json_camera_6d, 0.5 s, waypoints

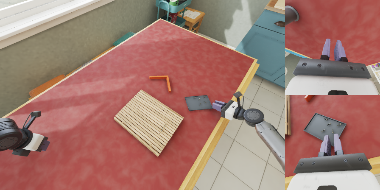R 426 57 713, -56 -29 78, 76 -55 34, 13. L -421 211 517, 0 54 84, 99 13 -8, 16. Base. Head 0 58. Camera 679, 0 -54 -84
{"right": {"position": [0.426, 0.057, 0.713], "rotation": [-0.323, -0.786, -0.527, 0.764, -0.545, 0.344], "gripper": 0.013}, "left": {"position": [-0.421, 0.211, 0.517], "rotation": [0.149, -0.835, 0.530, 0.989, 0.127, -0.079], "gripper": 0.016}, "base": [0.000, 0.000, 0.000], "head": [-0.004, 1.006]}

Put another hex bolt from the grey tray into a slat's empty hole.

{"right": {"position": [0.396, 0.035, 0.746], "rotation": [-0.328, -0.783, -0.528, 0.758, -0.552, 0.348], "gripper": 0.013}, "left": {"position": [-0.421, 0.211, 0.517], "rotation": [0.150, -0.834, 0.530, 0.989, 0.127, -0.079], "gripper": 0.016}, "base": [0.000, 0.000, 0.000], "head": [-0.007, 1.006]}
